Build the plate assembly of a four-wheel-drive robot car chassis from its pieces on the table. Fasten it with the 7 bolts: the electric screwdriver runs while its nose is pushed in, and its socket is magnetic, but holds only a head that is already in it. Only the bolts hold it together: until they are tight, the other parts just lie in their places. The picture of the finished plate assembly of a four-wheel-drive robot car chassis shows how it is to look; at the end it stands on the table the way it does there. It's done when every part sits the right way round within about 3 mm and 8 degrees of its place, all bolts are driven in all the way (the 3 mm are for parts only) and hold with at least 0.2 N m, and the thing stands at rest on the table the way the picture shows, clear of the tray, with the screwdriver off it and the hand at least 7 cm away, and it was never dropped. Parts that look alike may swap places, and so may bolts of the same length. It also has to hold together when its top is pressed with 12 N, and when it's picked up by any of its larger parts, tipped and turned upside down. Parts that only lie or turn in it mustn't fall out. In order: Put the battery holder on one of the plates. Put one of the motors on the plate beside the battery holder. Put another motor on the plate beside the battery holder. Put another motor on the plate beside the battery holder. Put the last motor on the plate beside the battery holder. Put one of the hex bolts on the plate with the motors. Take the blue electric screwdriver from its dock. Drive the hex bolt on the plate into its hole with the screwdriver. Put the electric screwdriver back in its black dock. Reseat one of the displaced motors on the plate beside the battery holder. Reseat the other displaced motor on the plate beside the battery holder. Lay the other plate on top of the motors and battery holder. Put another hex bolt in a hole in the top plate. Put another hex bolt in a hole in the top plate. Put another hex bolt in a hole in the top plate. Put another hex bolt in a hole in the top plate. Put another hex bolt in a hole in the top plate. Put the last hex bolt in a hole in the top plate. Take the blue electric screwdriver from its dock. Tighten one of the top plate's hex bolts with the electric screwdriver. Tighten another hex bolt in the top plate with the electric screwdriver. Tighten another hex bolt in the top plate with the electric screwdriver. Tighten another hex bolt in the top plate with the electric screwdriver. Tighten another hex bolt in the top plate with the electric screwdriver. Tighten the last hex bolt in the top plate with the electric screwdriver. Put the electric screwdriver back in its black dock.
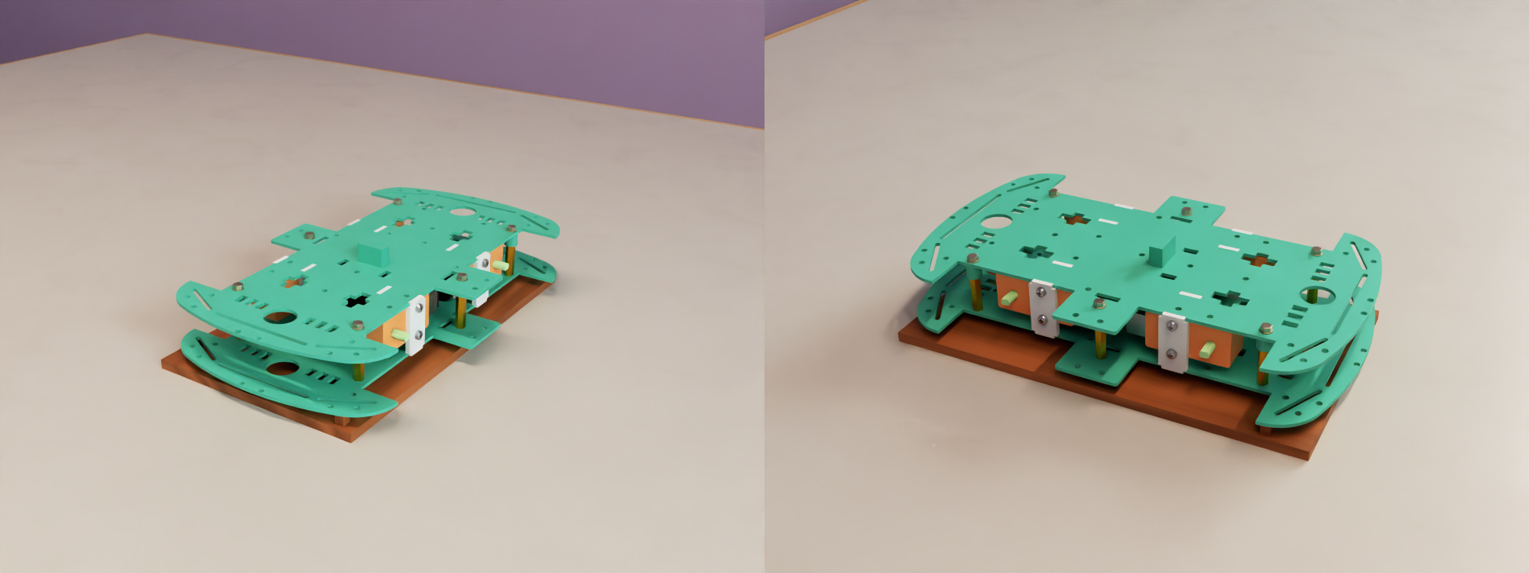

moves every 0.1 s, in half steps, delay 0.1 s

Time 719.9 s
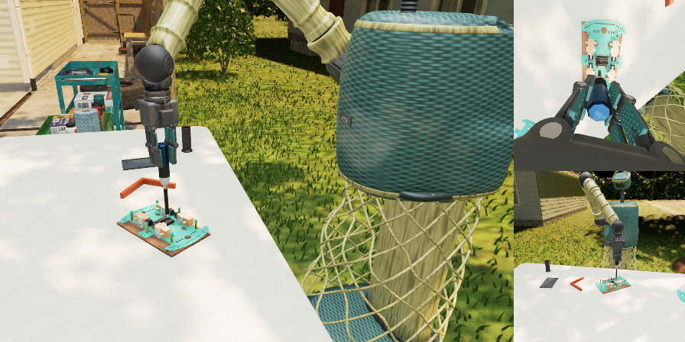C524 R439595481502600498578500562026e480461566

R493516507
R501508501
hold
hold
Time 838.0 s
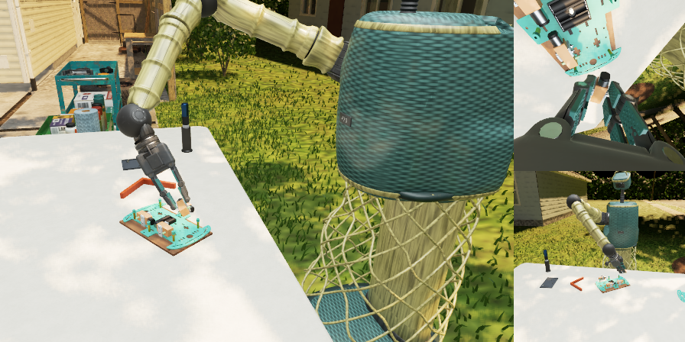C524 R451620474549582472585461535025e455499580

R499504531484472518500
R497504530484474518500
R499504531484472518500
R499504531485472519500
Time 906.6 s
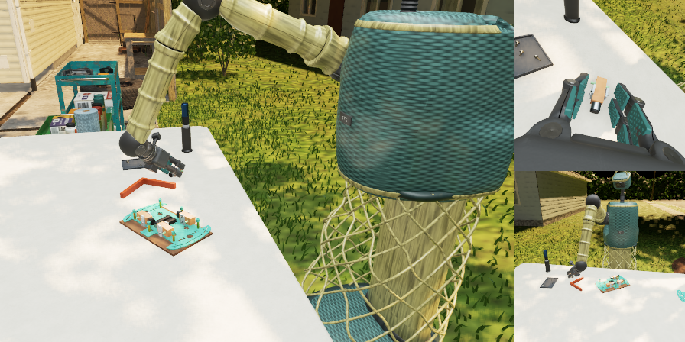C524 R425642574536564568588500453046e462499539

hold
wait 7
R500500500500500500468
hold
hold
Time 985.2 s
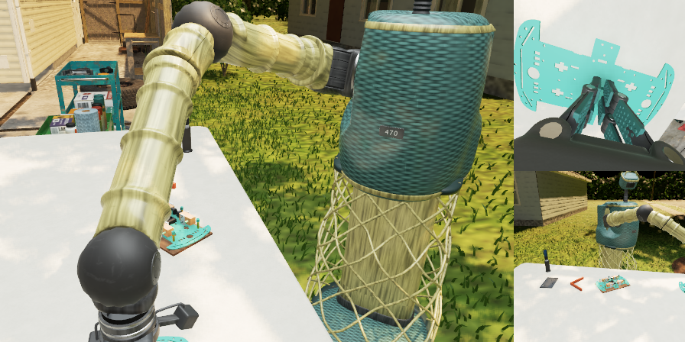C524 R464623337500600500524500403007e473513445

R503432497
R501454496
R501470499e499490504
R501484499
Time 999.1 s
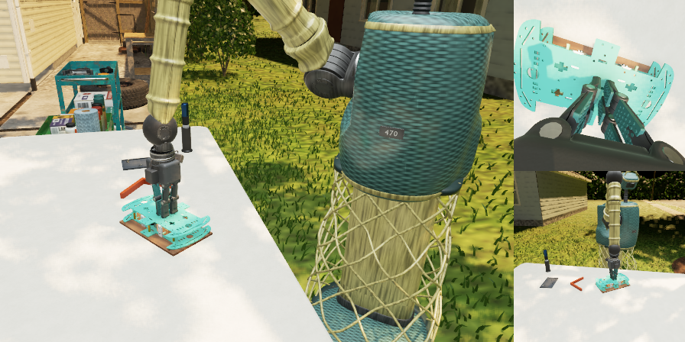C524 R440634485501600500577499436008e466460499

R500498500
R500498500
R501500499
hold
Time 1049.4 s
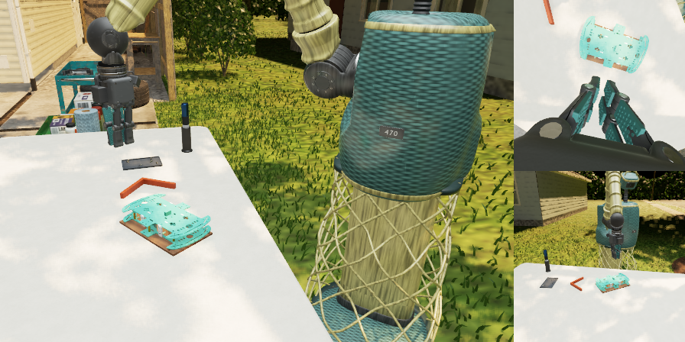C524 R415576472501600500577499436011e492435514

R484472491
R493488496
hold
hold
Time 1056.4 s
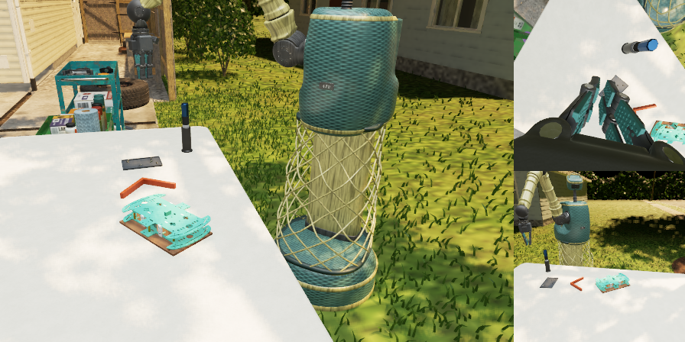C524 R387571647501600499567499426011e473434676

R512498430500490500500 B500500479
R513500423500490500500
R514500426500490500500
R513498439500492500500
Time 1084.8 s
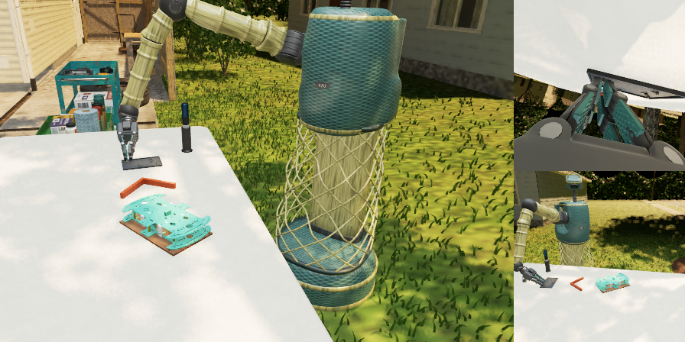C524 R374641606520550416597500523006e418504658

R504432501
R506418500e527436503
R503412500
R501416496e530440500
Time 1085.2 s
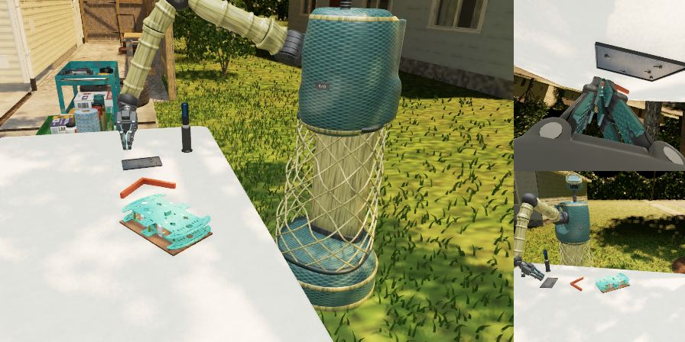C524 R374626607520550416597500523006e424491659

R500430497
R501444499
R503462500e514474502
R501478501
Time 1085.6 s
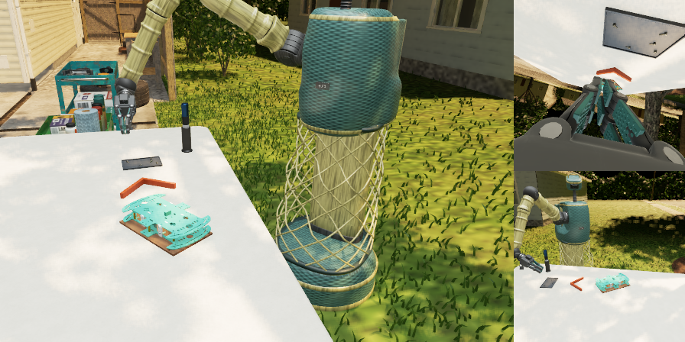C524 R374612606520550416597500523006e429481659

R501490499
hold
hold
hold
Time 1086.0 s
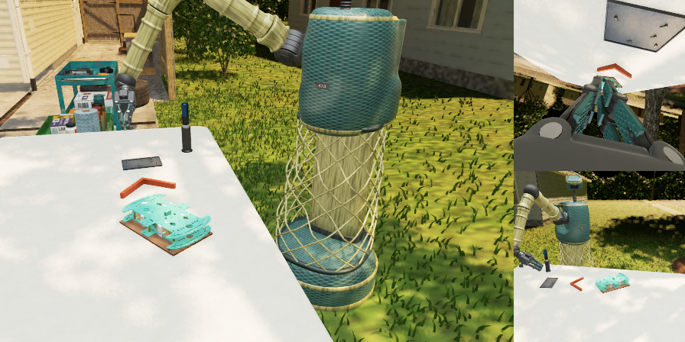C524 R374610606520550416597500523006e429481660

hold
R501498499
R504498493501498501500
R511498483504494501500
R520498467507488501500e510494480
R527496449510484504500e514490475
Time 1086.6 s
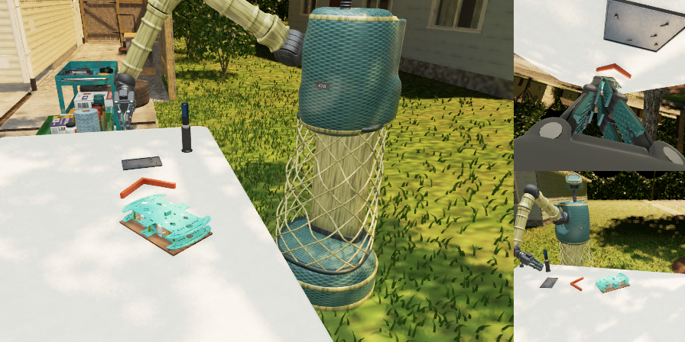C524 R376610604523552418596500526006e430480657

R535496438516480506500e521486465
R545498424520476508500e528482455
R553498413523474510500e533482449
R558502407526474513500e539482446
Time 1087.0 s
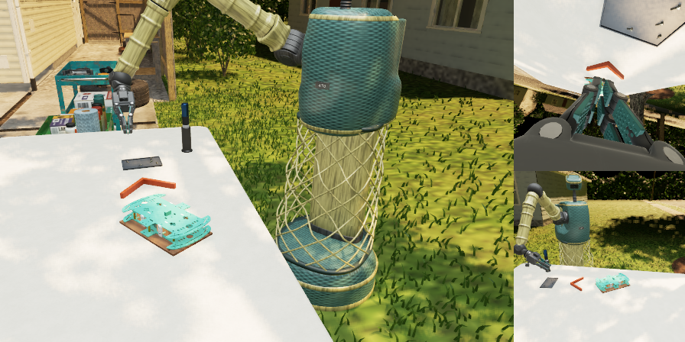C524 R383610589532562429591500541006e436477648

R561502404529476516500e544482443
R561502404529478518500e547482440
R559504402529478521500e548486436
R558506401531480523500e551490433
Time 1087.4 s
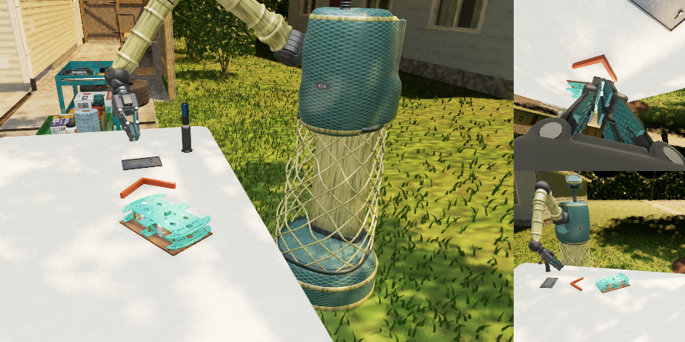C524 R396611569535579450582500557006e445474635

R556506403528484523500e555496428
R555506404527488524500e560500425
R555504404525490523500e562506424
R554502406524490522500e562512424
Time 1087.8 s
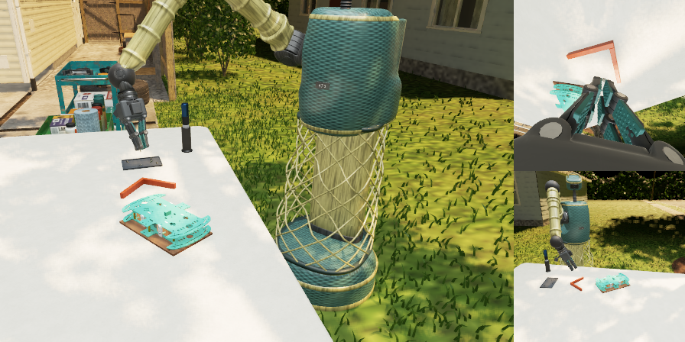C524 R408613548525593472575500566006e458474619

R551502408521490522500e560516428
R553502410519490520500e556522432
R553502413518492519500e552524437
R551500414516492518500e551528441
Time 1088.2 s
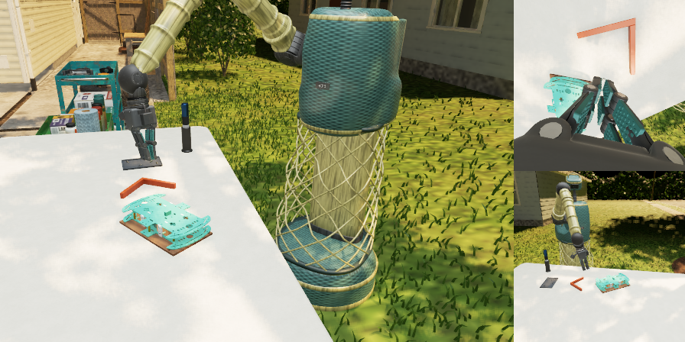C524 R419613528512599489570500572006e470478604

R552500420513492515500e546530447
R549498426512492514500e542530454
R544498434509492514500e535528462
R539498446506494511500
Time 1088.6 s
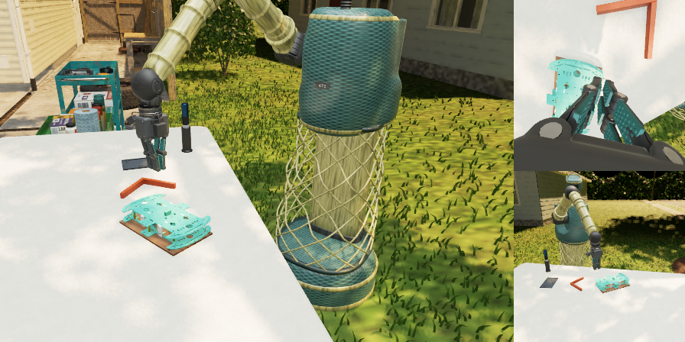C524 R429613511501600500565500576006e479485594

R531500460505496507500e520518478
R520498475
R507498490501498501500
hold
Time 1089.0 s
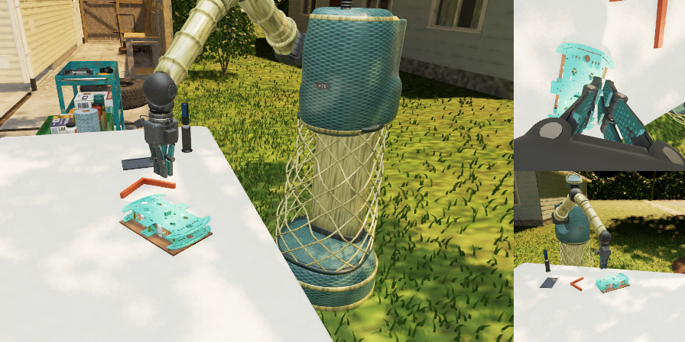C524 R435613503496600503563500577006e482488590

R501500499
hold
hold
hold
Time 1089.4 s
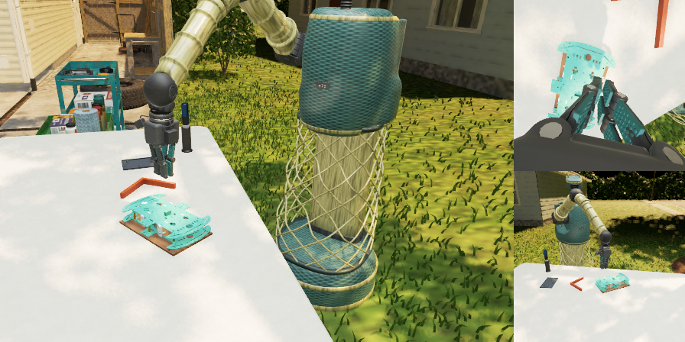C524 R435613503496600503563500578006e482488590

R500504500
R500512500
R501528501
R500546503
R500560503
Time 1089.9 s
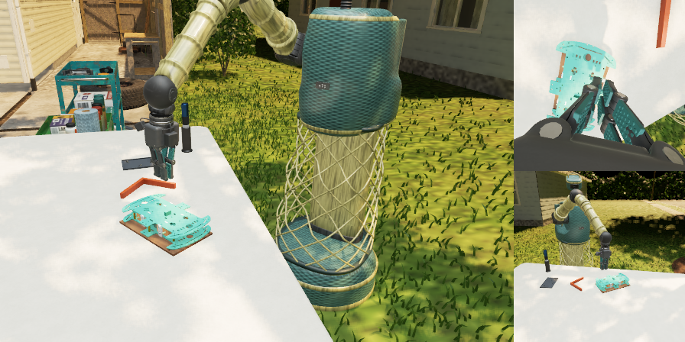C524 R435617503496600503563500578006e481491589

R499562501
R500552500
R500532500
R501516499
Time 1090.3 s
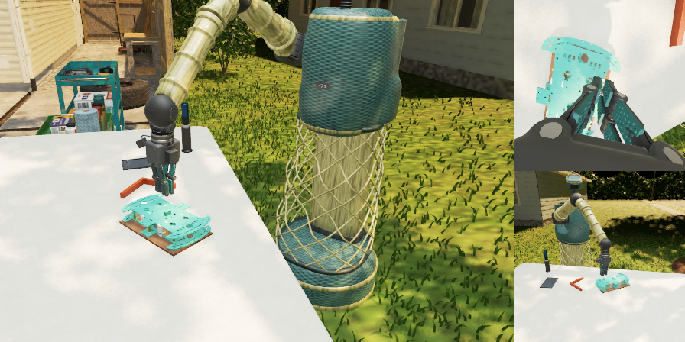C524 R434628503496600504563500578006e480497586

hold
hold
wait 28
R500502503
R497506506
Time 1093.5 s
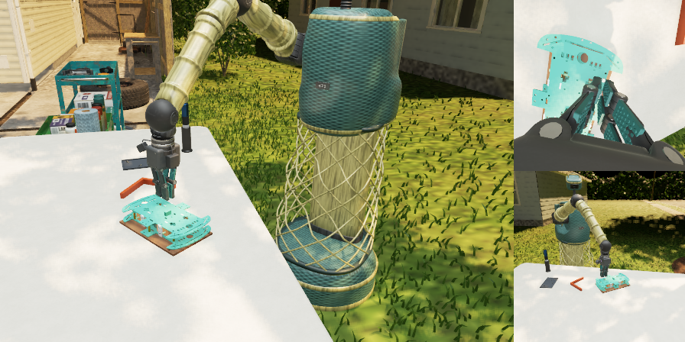C524 R435631503496600503563500578006e480499586

R495510509500502500500
R493512510
R496510507
R497506503
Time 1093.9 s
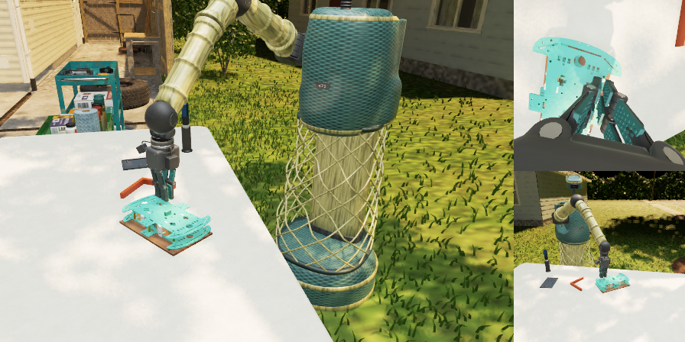C524 R433633505496600503564500577006e478499586

R499504501
R499504501
hold
R500502500
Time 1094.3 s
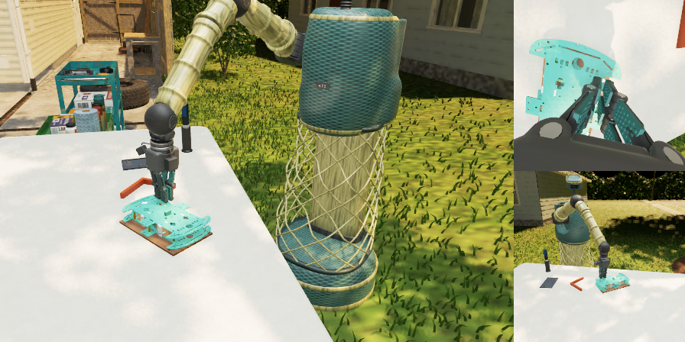C524 R433634505496600503564500577006e478500586

R501500501
hold
hold
R499500499
hold
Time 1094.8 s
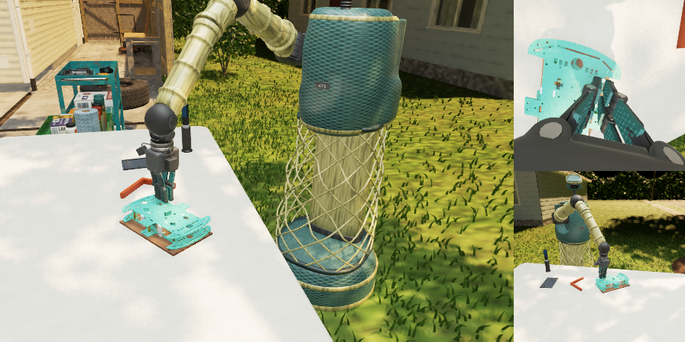C524 R433634505496600503564500577006e478500586

R500502503
hold
R500502500
hold
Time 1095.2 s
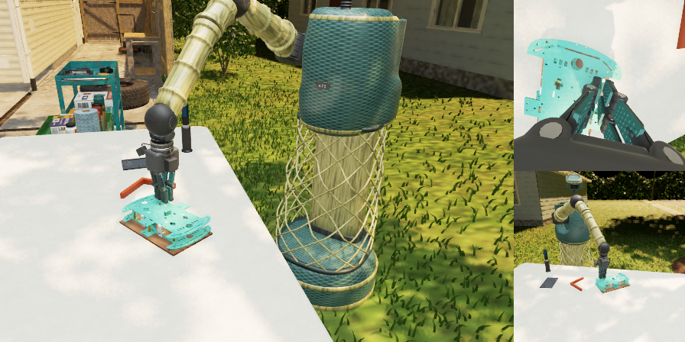C524 R433634506496600503564500577006e478500586

hold
hold
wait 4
R500500500500500500514
R500500500500500500505
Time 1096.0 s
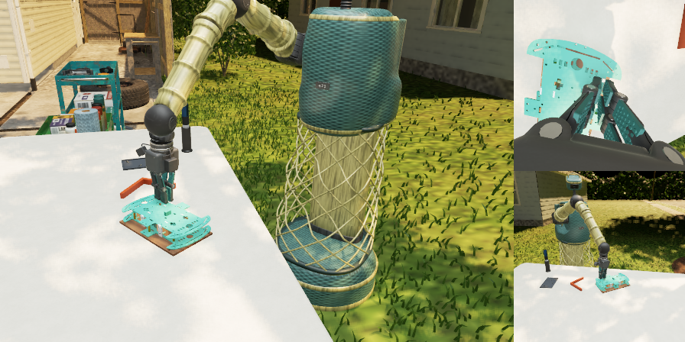C524 R433634505496600503564500577007e478500586

hold
hold
hold
hold
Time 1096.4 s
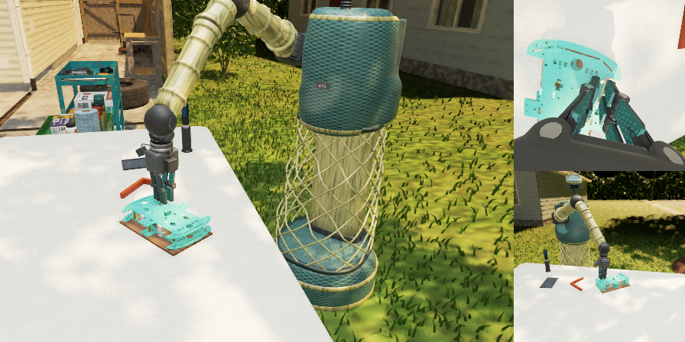C524 R433635505496600503564500577011e478500586

hold
hold
hold
hold
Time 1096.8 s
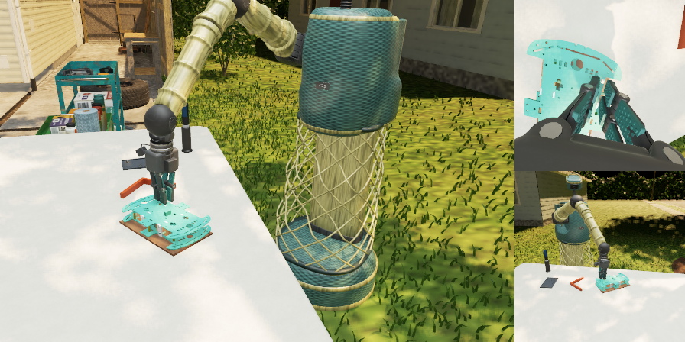C524 R433635505496600503564500577011e478500586

hold
hold
hold
hold
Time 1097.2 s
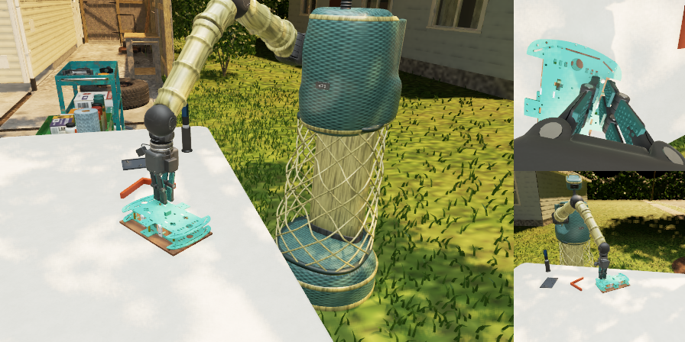C524 R433635505496600503564500577011e478500586

hold
hold
hold
hold
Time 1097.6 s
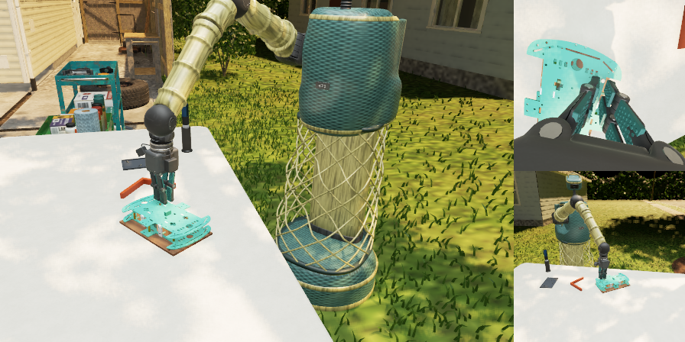C524 R433635505496600503564500577011e478500586

hold
hold
hold
hold
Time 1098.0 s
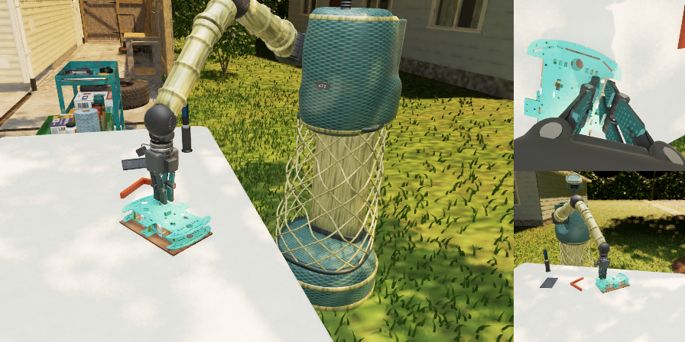C524 R433635505496600503564500577011e478500586

hold
hold
hold
hold
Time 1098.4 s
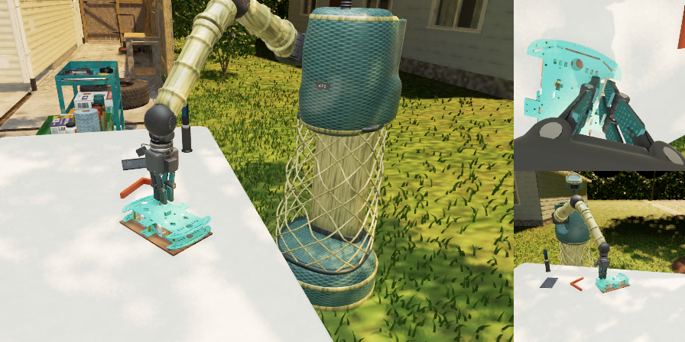C524 R433635505496600503564500577011e478500586

hold
hold
hold
hold
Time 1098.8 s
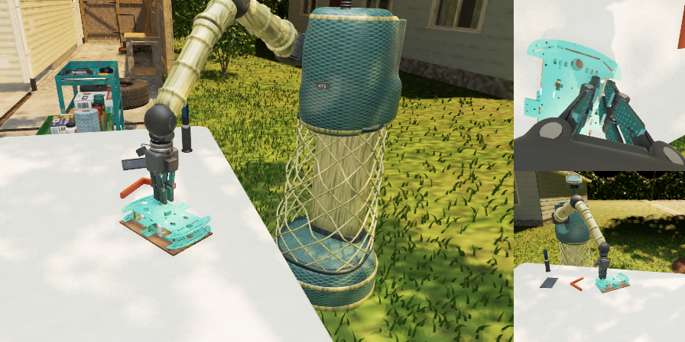C524 R433635505496600503564500577011e478500586

hold
hold
hold
hold
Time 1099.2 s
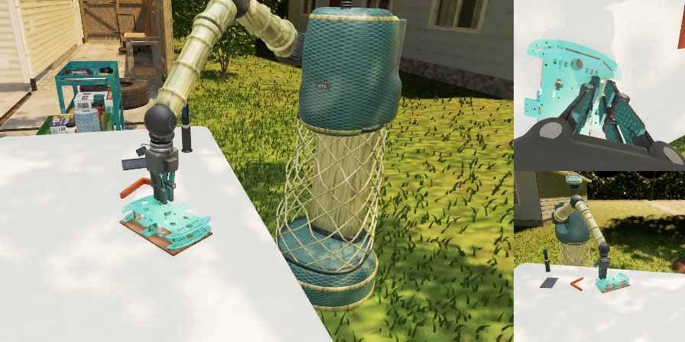C524 R433635505496600503564500577011e478500586

hold
hold
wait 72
R500498500
R500494500
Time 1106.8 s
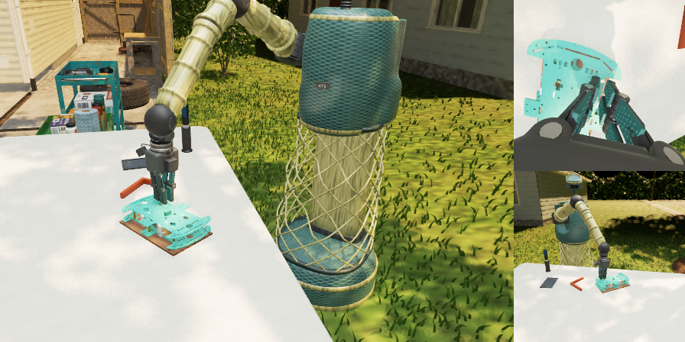C524 R433635505496600503564500577011e478500586

R500484500500500500503
R501472499500500500503
R503458500500500500496
R500442503
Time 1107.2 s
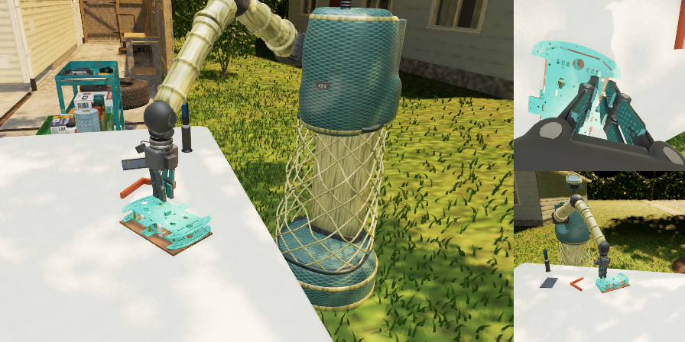C524 R433630505496600503564500577014e479497587

R497430503
R499432499
R501442496
R503462497
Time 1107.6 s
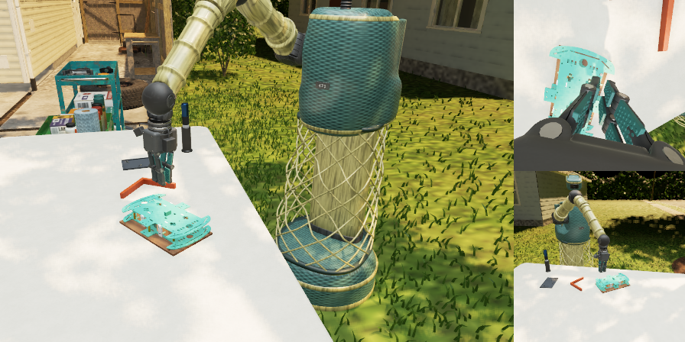C524 R433617505496600503564500577010e480488591

R501476499
hold
hold
hold
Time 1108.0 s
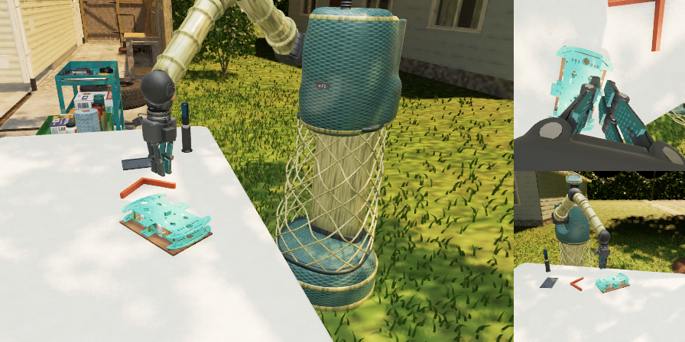C524 R433612505496600503564500577010e480487592

hold
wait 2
R496498504
R488500513503500497500e494500503
R476500527504500493500e485502508
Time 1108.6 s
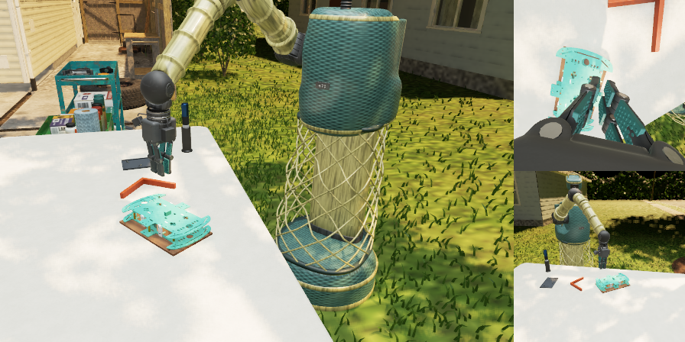C524 R432612506497600504564499577010e480487592

R461500540504502490500e474504514
R449500553505502486500e461504522
R442500566506502481500e452506526
R436500577506500478500e445508531
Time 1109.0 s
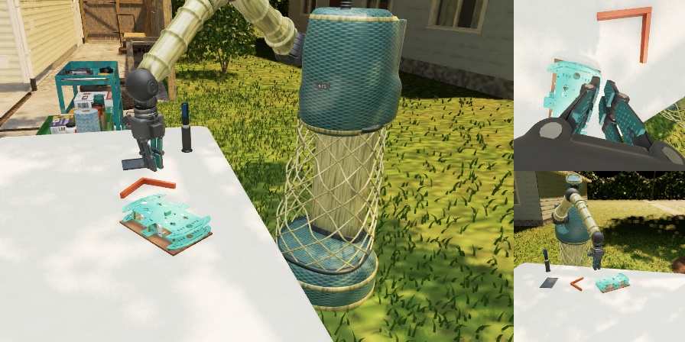C524 R422612517507599507564490576010e472487596

R430502585504500474500e438512535
R428500594501500469500e433516541
R427498601498500466500e430518547
R428496605494500465500e429520551
